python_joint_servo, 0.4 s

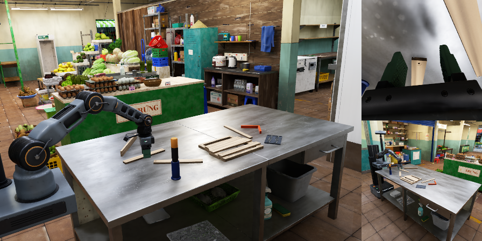R joints -16 57 67 0 57 36, 617 165 815, 0 -1 -100, 33 94 -1, 56. Torso joints 455. Base. Camera -3 -1160 1415, 52 81 -28, 83 -55 -4
arm.servo_j([-0.288, 0.994, 1.165, 0.000, 0.986, 0.633])
arm.gripper.move(0.056)
torso.move(0.455)
base.move(0.000, 0.000, 0.000)

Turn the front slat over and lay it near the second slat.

arm.servo_j([-0.441, 0.832, 1.459, 0.001, 0.853, 0.429])
